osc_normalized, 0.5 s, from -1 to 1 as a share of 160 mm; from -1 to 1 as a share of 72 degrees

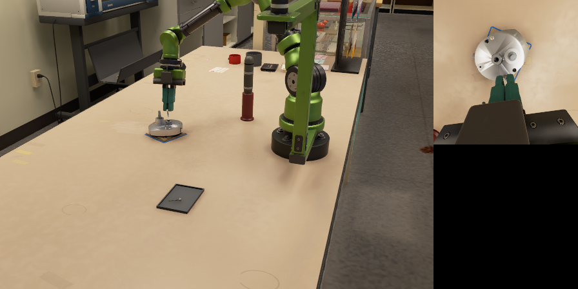R 434 -8 78, -3 26 -97, 99 17 1, 6. Camera -181 1260 576, 30 -86 -41, -94 -33 0

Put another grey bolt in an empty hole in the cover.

[0.003, -0.002, -0.029, 0.002, 0.004, -0.004, 0.93]
